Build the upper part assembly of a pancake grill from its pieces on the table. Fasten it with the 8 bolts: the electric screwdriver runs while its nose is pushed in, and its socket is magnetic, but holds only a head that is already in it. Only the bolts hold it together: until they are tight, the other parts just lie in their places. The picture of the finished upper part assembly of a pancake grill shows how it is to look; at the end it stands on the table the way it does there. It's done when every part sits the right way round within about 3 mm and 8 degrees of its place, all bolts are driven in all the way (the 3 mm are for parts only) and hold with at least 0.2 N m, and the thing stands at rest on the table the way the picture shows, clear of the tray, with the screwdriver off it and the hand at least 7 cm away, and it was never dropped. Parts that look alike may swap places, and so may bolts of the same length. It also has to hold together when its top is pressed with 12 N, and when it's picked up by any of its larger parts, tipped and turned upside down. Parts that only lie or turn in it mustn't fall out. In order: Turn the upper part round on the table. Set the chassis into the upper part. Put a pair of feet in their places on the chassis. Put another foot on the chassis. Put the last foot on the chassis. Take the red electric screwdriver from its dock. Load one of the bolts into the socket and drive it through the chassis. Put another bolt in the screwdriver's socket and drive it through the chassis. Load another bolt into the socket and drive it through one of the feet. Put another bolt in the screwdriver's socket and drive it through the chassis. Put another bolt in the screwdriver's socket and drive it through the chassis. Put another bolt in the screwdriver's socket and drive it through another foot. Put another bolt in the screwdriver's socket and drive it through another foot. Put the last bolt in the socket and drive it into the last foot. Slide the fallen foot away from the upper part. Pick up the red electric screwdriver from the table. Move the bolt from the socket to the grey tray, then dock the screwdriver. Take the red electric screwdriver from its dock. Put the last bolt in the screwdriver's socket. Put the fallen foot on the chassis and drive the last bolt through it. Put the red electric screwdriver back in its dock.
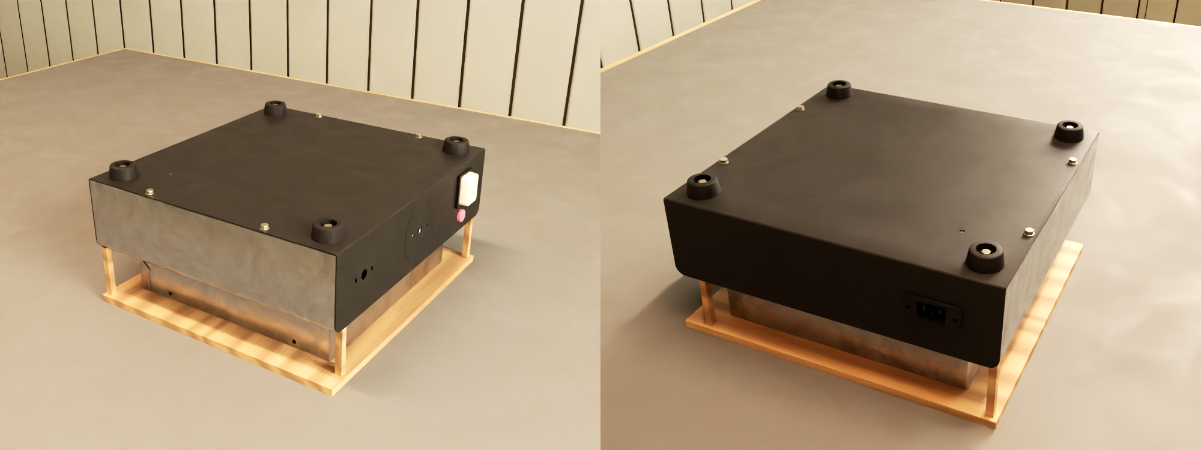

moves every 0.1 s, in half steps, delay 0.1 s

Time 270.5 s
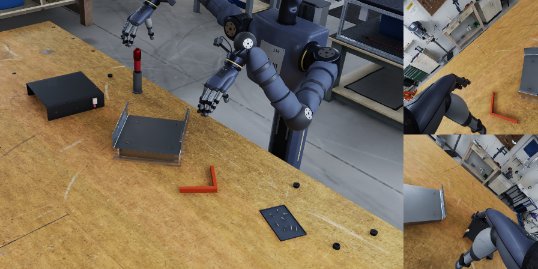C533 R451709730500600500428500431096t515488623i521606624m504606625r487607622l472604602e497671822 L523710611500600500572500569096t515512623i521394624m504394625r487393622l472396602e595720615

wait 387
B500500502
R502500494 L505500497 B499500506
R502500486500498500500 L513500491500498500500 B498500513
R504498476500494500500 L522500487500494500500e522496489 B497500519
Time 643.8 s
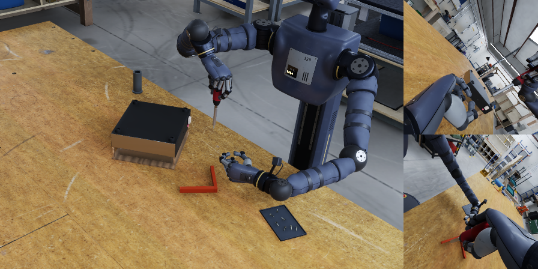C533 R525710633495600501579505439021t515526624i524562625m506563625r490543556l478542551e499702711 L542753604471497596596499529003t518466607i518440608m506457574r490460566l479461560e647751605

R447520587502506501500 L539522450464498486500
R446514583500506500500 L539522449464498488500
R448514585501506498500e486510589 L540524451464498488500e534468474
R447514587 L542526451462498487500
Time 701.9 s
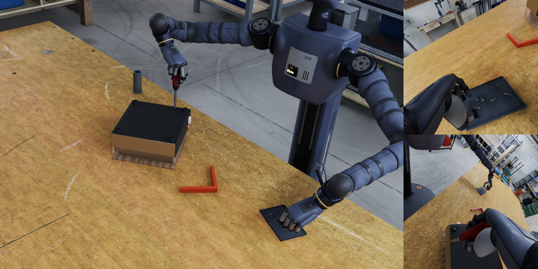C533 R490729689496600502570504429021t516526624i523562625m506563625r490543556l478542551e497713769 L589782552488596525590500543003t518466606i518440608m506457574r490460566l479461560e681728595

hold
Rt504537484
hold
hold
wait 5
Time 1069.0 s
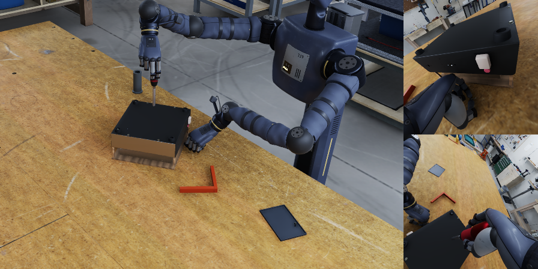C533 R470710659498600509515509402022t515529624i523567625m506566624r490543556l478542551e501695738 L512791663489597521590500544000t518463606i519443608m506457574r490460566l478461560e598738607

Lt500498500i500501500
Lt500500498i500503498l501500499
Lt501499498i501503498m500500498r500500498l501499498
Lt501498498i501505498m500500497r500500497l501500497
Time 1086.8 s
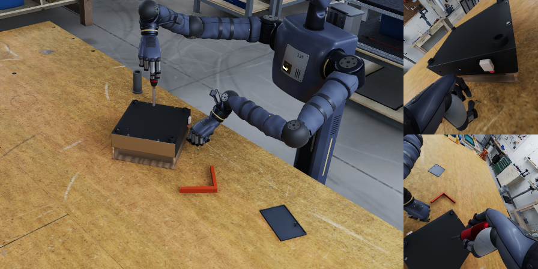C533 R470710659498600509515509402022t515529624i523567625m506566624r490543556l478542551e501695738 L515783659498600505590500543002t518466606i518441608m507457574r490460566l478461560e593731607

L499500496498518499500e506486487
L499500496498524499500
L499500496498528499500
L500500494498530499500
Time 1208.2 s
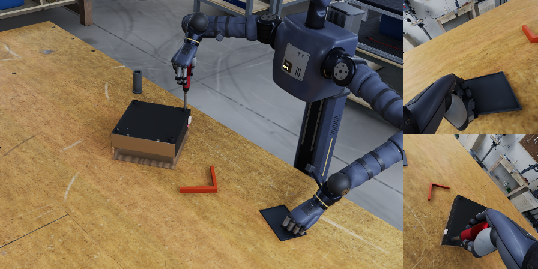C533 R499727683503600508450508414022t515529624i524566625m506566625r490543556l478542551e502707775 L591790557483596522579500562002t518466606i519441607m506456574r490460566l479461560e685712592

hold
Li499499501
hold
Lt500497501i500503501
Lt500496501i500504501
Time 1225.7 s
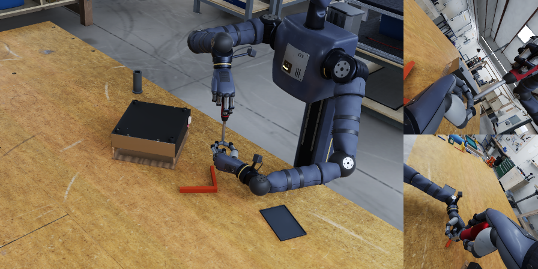C533 R534722625499600509517509402022t515529623i524566625m506566625r490543556l478542551e510700716 L534757627488483598599500513000t517461606i519449608m506455563r489457556l478458551e639760608

R499502502500462500500
R499502502500462500500
R502500501500462500500
R502500501500462500500 Lt504481486
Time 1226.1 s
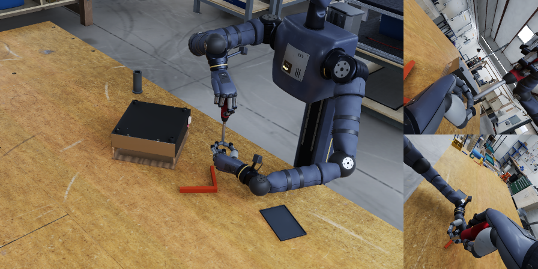C533 R534722625497600508544509411022t515529623i523566625m506566625r490543556l478542551e511702714 L534757627488483598599500513000t517461606i519449608m506455563r489457556l478458551e639760609

R500502500500462500500
R500502500500462500500
R502502501499462502500
R502500501499464502500
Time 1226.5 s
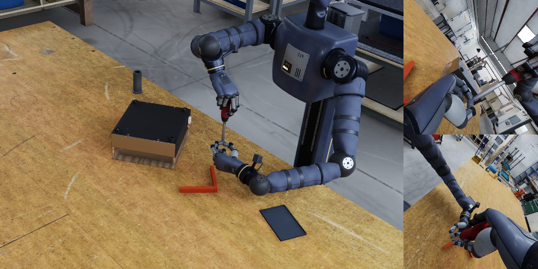C533 R534722625495600507567508426022t515529623i523566625m506566625r490543556l478542551e513703711 L534757627488483598599500513000t517461606i519449608m506455563r489457556l478458551e639760608

R502498501500468500500
R500500500500474500500
R500500500500482500500
R499500502502488501500
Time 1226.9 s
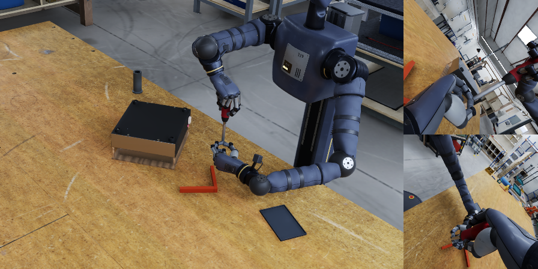C533 R534722625493600505582508443022t516529623i523566625m506566625r490543556l478542551e516702707 L534757627488483598599500513000t517461606i519449608m506455563r489457556l478458551e639760608

R501500502
hold
hold
hold
R500500500500500500500
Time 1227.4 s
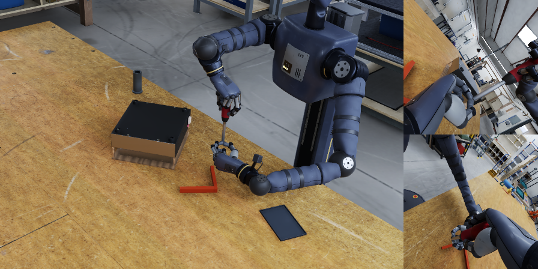C533 R534722625493600506584509446022t515529623i523566625m506566625r490543556l478542551e517701705 L534757627488483598599500513000t517461606i519449608m506455563r489457556l478458551e639760608

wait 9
Lt502489493i502511492
Lt500499499i500501499
Rt500519494 Lt500501500i500499500
Lt500503500i500497500
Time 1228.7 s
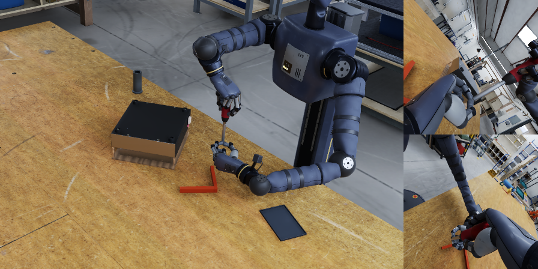C533 R534722625493600505584509446022t515529623i523566625m506566625r490543556l478542551e517701705 L534757627488483598599500513000t517461606i519449608m506455563r489457556l478458551e639760608

Lt500504500i500496500
Ri499491498 Lt500506500i499492500m500501502r500501502l500501501
Lt501503500i499492500m500502506r500502503l500501502
Lm500502507r500502507l501502505
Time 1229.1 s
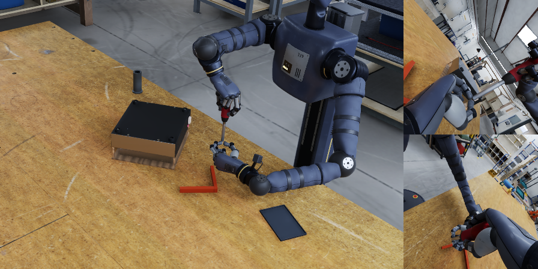C533 R534722625493600506584509446022t515529623i523566625m506566625r490543556l478542551e517701705 L534756627488483598599500512000t517465606i519444608m506455563r489457556l478458551e639760608

Li499499500m500501507r500500504l501501503
R501494502 Li500501500m500500506r500500503l501502505
R501488502 L500502500r500500502l501501504
R500482500 L501502496l501501503
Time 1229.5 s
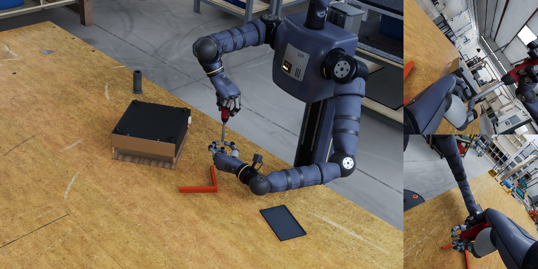C533 R534722625493600506584509446022t515529624i523566625m506566625r490543556l478542551e517701705 L534756627488483598599500513003t518466606i518439608m506457572r490458562l478460556e639760608

R494478500500502500500 L503502488r500500502l500500502
R481476503500506500500 L504504478m500500501l500500501
R461480506500512500500t501520494 L505504466498500499500
R442488507499520502500 L508500457492502500500r500501501
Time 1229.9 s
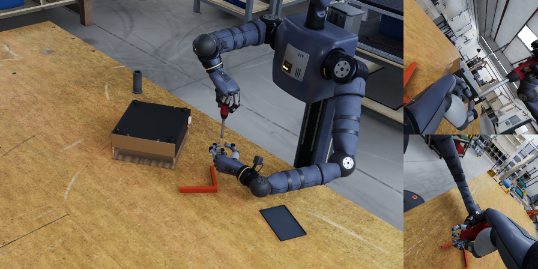C533 R533718625493600506583509444022t515529624i523566625m506566625r490543556l478542551e517699705 L535757624488483598599500513003t518466606i518440608m506457574r490459565l479461559e639760608

R423496508498526501500 L514494450482500497500
R412504511498530499500 L521488448474500497500
R403510515500532500500 L525484447468500495500
R403510515499534502500t502520493 L525480447466500497500e518452457
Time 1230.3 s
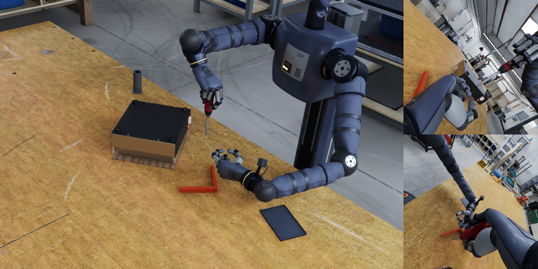C533 R517718627494600506571509430022t515529624i523566625m506566625r490543556l478542551e514698710 L537757614488495599599500512003t518466606i518440608m506457574r490460566l479461560e639755603

R406508511499532502500 L525478447464500496500
R416508512499528502500 L527480447462500496500
R433506509498524501500 L529480448462500496500
R452502508498518501500 L528478450462500496500
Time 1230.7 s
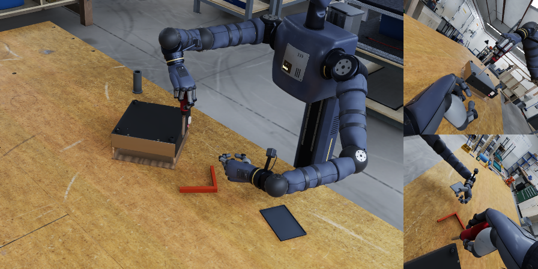C533 R497721630495600508553509416022t515530624i523566625m506566625r490543556l478542551e511697713 L543754602488522597599500513003t518466606i518440608m506457574r490460566l479461560e643745595

R470498504499510502500 L526476449462500496500
R485498502 L524478449462500496500
L526478451462502496500
L527480454462502494500
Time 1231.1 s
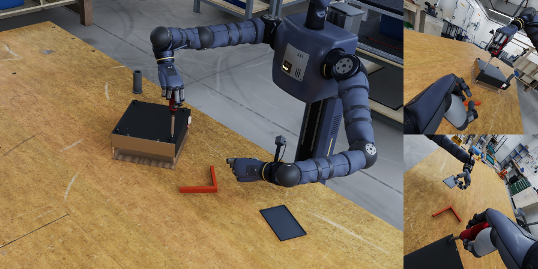C533 R489721631495600507546509411022t515530624i523566625m506566625r490543556l478542551e511696713 L549750591489548587599500513003t518466606i518440608m506457574r490460566l479461560e647736589

R502496501 L527480454462500496500
L526480451462500496500
L526480451462500496500
L526480451462500496500
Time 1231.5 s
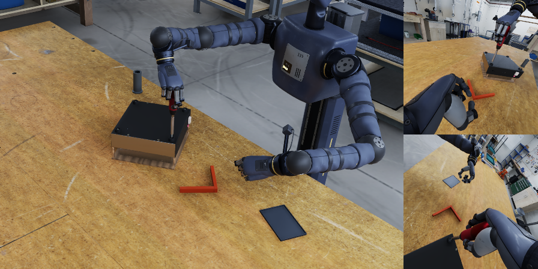C533 R489721631495600507546509411022t515530624i523566625m506566625r490543556l478542551e511696713 L554747580492571570599500512003t518466606i518440608m506457574r490460566l479461560e650728586

L525480453462500496500
L523482453462500496500e515466492
L523482453462500496500
L523482454462500496500
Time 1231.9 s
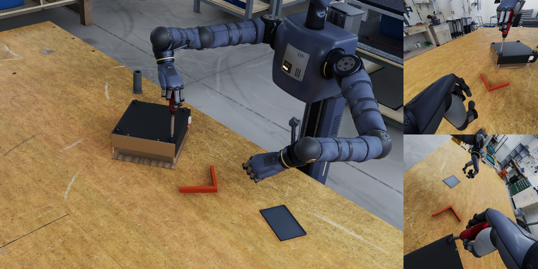C533 R490721630495600507546509412022t515530624i523566625m506566625r490543556l478542551e511696713 L560744568494588547599500512003t518466606i518440608m506457574r490460566l479461560e654721584

L523484454462500496500
L525482453462500496500
L524484457466500495500
L521484462468500495500
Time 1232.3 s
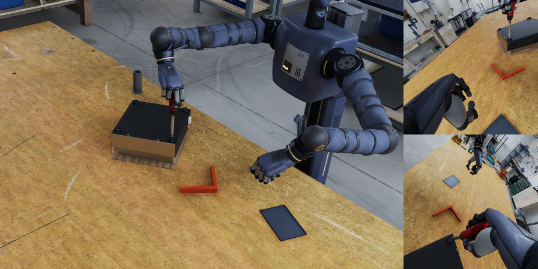C533 R489721630495600507546509412022t515530624i523566625m506566625r490543556l478542551e511695713 L565741557497598521599500512003t518466606i518440608m506457574r490460566l479461560e657716584

L517488469474500497500
L512492478482500497500
L508494488490500499500
hold
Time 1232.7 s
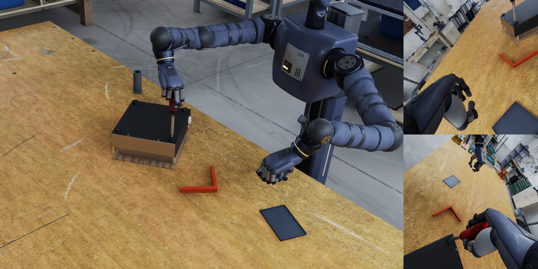C533 R489721631495600507546509411022t515530624i523566625m506566625r490543556l478542551e511695713 L569738549500600502599499512003t518466606i518440608m506457574r490460566l479461560e660714583

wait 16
Rt501519493
hold
hold
hold
hold
hold
hold
hold
hold
hold
hold
hold
hold
hold
hold
hold
R500500500
R499502502
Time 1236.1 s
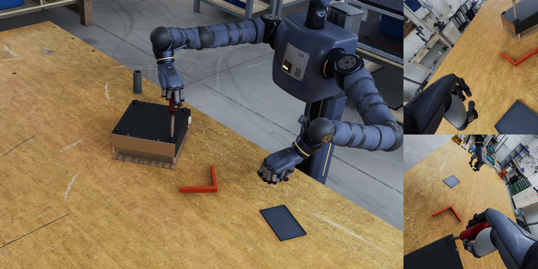C533 R489721631495600507546509411022t515529623i523566625m506566625r490543556l478542551e511695713 L569738549500600500599500512003t518466606i518440608m506457574r490460566l479461560e660713583

R501506502
R499508502
R499508502
R499506502
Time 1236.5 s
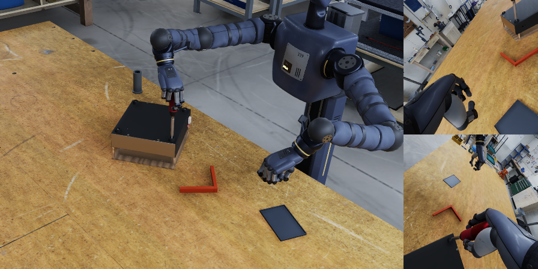C533 R489723631495600507546509412022t515529623i523566625m506566625r490543556l478542551e511697714 L569738549500600500599500512003t518466606i518440608m506457574r490460566l479461560e660713583

R499504502
R499504504
hold
R499504502
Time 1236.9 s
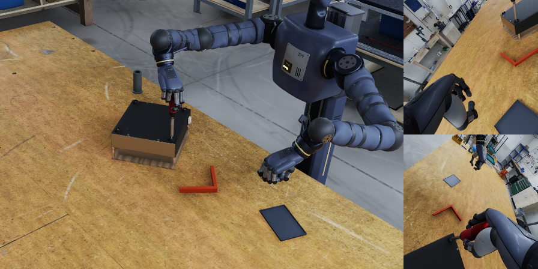C533 R489724631495600507546508411022t515530623i523566625m506567625r490543556l478542551e511697714 L569738549500600500599500512003t518466606i518440608m506457574r490460566l479461560e660713583

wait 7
R500502500
R500498500
R499494502
hold
hold
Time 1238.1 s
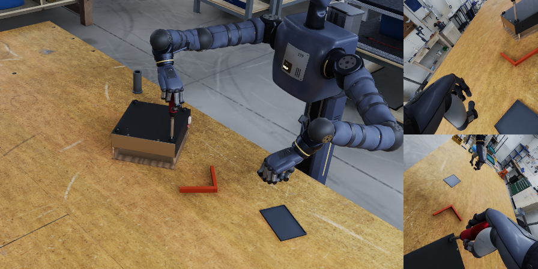C533 R489723631495600507546509412022t515529623i523566625m506566625r490543556l478542551e510697714 L569738549500600500599500512003t518466606i518440608m506457574r490460566l479461560e660714583

R502496501
R502498501
R502502501
hold
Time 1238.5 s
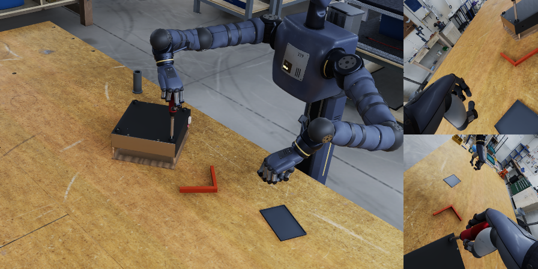C533 R489723631495600507546509412022t515529623i523566625m506566625r490543556l478542551e510697714 L569738549500600500599500512003t518466606i518440608m506457574r490460566l479461560e660713583

R499502502
R499502502e496496505
hold
R502498501
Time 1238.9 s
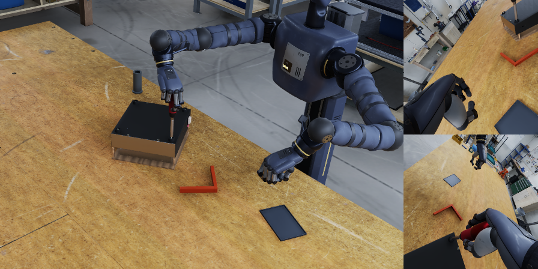C533 R489724631495600507546509411022t515529623i523566625m506566625r490543556l478542551e510698715 L569738548500600500599500512003t518466606i518440608m506457574r490460566l479461560e660713584

hold
L502500501
hold
hold
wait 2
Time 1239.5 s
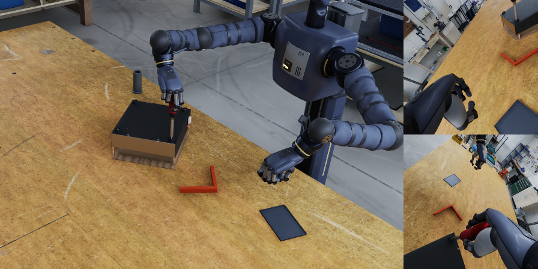C533 R489724631495600507546509411022t515529623i523566625m506566625r490543556l478542551e510697715 L569738549500600500599500512003t518466606i518440608m506457574r490460566l479461560e661713584

R502498501
R504498501
hold
R502500501
R501502498
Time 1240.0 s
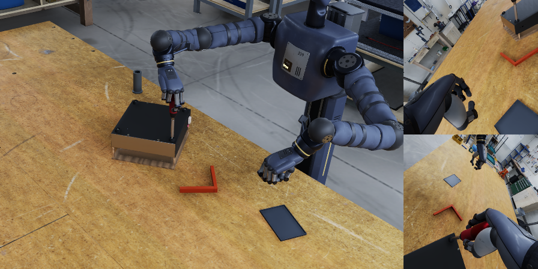C533 R490724631495600507546509411022t515529623i523566625m506566625r490543556l478542551e510698715 L569738549500600500599500512003t518466606i518440608m506457574r490460566l479461560e661713584

R501502498
R502502501
R502502501
R499502502
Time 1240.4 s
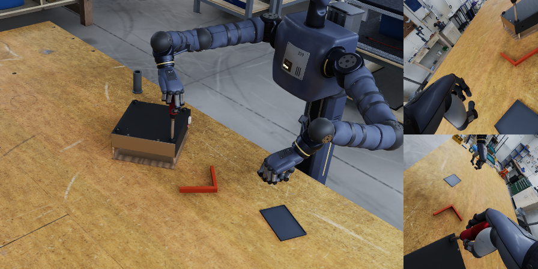C533 R490725631495600507546509412022t515529623i523566625m506566625r490543556l478542551e510698715 L569738549500600500599500512003t518466606i518440608m506457574r490460566l479461560e661713584

hold
R500502500
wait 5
R501502502
R502502507
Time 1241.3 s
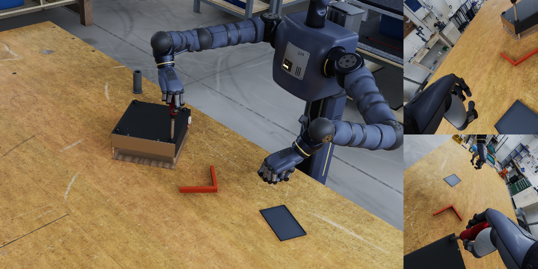C533 R490725631495600507546509411022t515529623i523566625m506566625r490543556l478542551e510698715 L569738549500600500599500512003t518466606i518440608m506457574r490460566l479461560e661713584

R498502506
R493502496
R496502491
R507502498
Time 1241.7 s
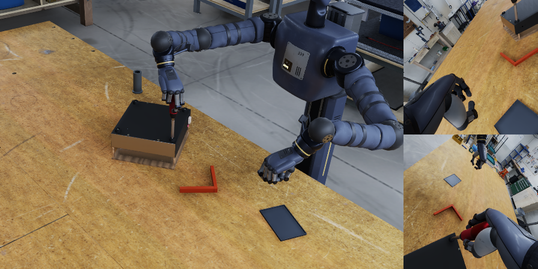C533 R490725631495600507546508411022t515529623i523566625m506566625r490543556l478542551e510698715 L569738549500600500599500512003t518466606i518440608m506457574r490460566l479461560e661713584

R507502504
R494502507
R488504505
R496506501
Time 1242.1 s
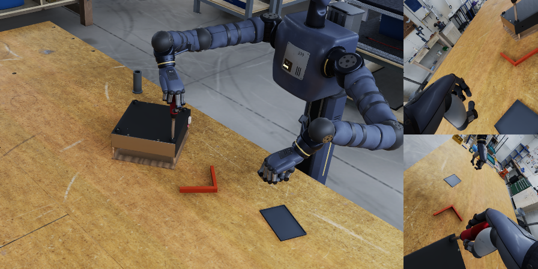C533 R490725631495600507546508411022t515530623i523566625m506567625r490543556l478542551e510698716 L569738549500600500599500512003t518466606i518440608m506457574r490460566l479461560e661713584

R502506499t501519494
hold
hold
hold
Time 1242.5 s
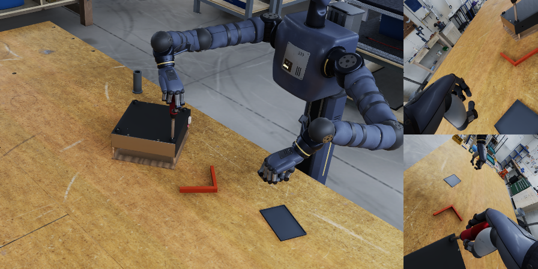C533 R490725631495600507546508411022t515529623i523566625m506567624r490543556l478542551e510698716 L569738549500600500599500512003t518466606i518440608m506457574r490460566l479461560e661713584

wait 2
R498504501
R496504507
R493504509
R496504501
R500504492i499490497
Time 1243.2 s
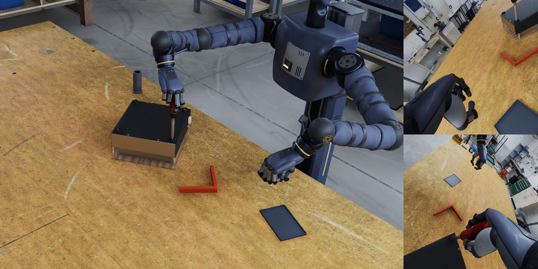C533 R490725632495600506546508411022t515530623i523567625m506567625r490543556l478542551e509699716 L569738549500600500599500512003t518466606i518440608m506457574r490460566l479461560e661713584

R504504499
R504504509
R495504505
R488504497
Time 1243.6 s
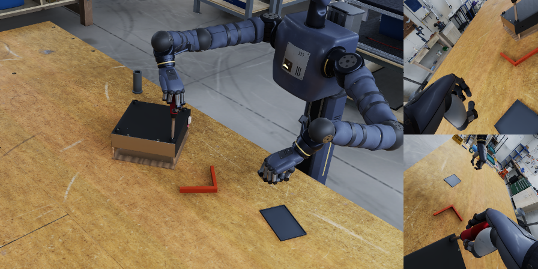C533 R490725632495600507546508411022t515530623i524566625m506567624r490543556l478542551e509699717 L569738549500600500599500512003t518466606i518440608m506457574r490460566l479461560e661713584

R494504498t502519494
R501504502
hold
hold
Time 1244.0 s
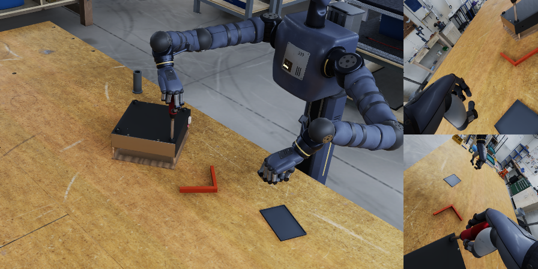C533 R489725631495600507546508411022t515530623i524566625m506567624r490543556l478542551e510699716 L569738549500600500599500512003t518466606i518440608m506457574r490460566l479461560e661713584

hold
hold
hold
R499502502
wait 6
Rt503519493
hold
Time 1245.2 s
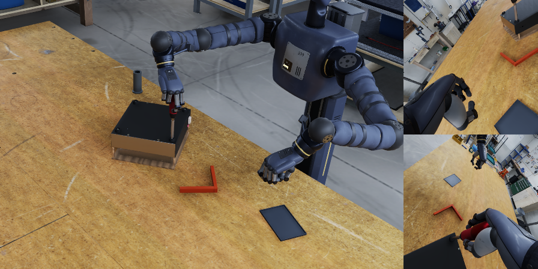C533 R490725632495600507546508411022t515530623i524566625m506567624r490543556l478542551e510699716 L569738549500600500599500512003t518466606i518440608m506457574r490460566l479461560e661713584

hold
hold
Rt502519494
hold
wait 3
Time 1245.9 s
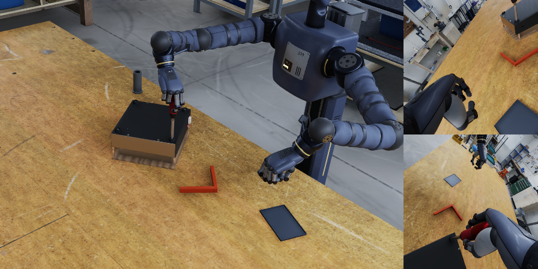C533 R490725632495600507546508411022t515530623i524566625m506567624r490543556l478542551e510699716 L569738549500600500599500512003t518466606i518440608m506457574r490460566l479461560e661713584

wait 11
R503502497
R506502493
R502502499
R497502510
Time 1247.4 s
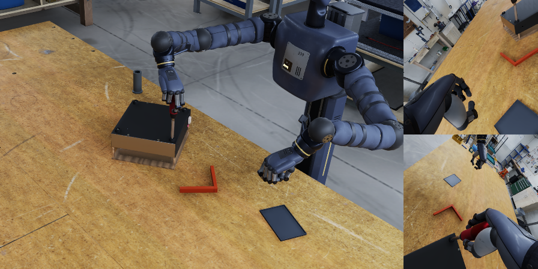C533 R490725631495600507546509411022t515529623i524566625m506566624r490543556l478542551e510699715 L569738549500600500599500512003t518466606i518440608m506457574r490460566l479461560e661713584

R495502505
R494502492
R502504494
R507504504
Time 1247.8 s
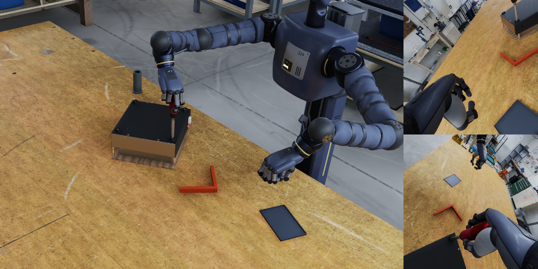C533 R489725631495600507546508411022t516529623i524566625m506566624r490543556l478542551e510698715 L569738549500600500599500512003t518466606i518440608m506457574r490460566l479461560e661713584

hold
R498504501
R494504498
hold
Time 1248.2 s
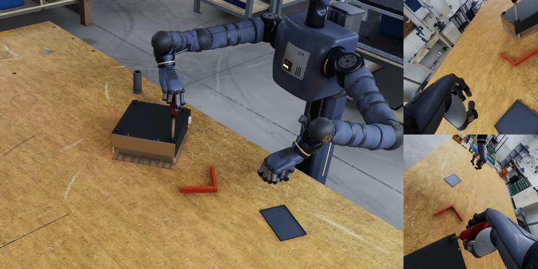C533 R490725632495600507546508411022t516529623i524566625m506566624r490543556l478542551e510699716 L569738549500600500599500512003t518466606i518440608m506457574r490460566l479461560e661713584

hold
hold
hold
hold
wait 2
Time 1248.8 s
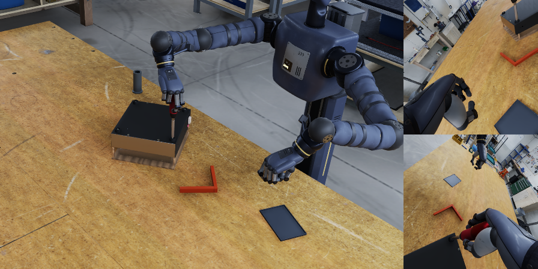C533 R490725632495600507546508411022t516529623i524566625m506566624r490543556l478542551e510699716 L569738549500600500599500512003t518466606i518440608m506457574r490460566l479461560e661713584

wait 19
Rt501520493
Rm500492498
hold
hold
hold
Rm500492497
R498502499
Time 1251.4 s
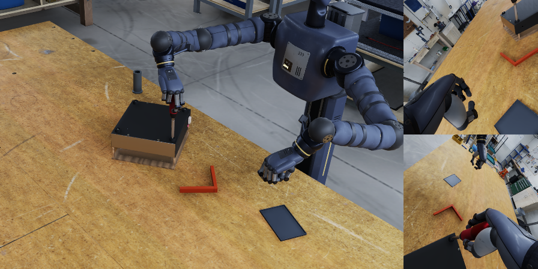C533 R490725632495600507546508411022t516529623i524566625m506566625r490543556l478542551e510699716 L569738549500600500599500512003t518466606i518440608m506457574r490460566l479461560e661713584

R496502499
R494502498
hold
hold
